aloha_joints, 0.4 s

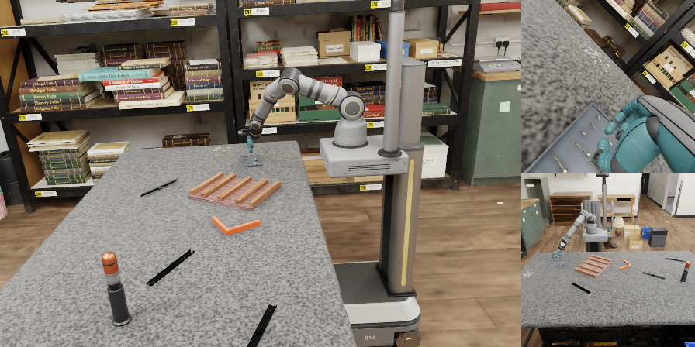R joints 4 60 -35 89 -3 12 69, 493 -324 51, 10 2 -99, 16 -99 0, 2, tips 15 29 90, 15 50 92, 5 37 62. Torso joints 572. Base. Camera 408 1757 743, 2 -93 -36, -100 0 -6
[0.071, 1.050, -0.607, 1.561, -0.056, 0.217, 1.205, 0.03, 0.015, 0.029, 0.090, 0.015, 0.050, 0.092, 0.005, 0.037, 0.062, 0.572, 0.000, 0.000, 0.000]

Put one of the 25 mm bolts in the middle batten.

[0.168, 1.042, -0.524, 1.635, -0.109, 0.043, 1.086, 0.02, 0.015, 0.029, 0.090, 0.015, 0.050, 0.091, 0.005, 0.037, 0.062, 0.572, 0.000, 0.000, 0.000]
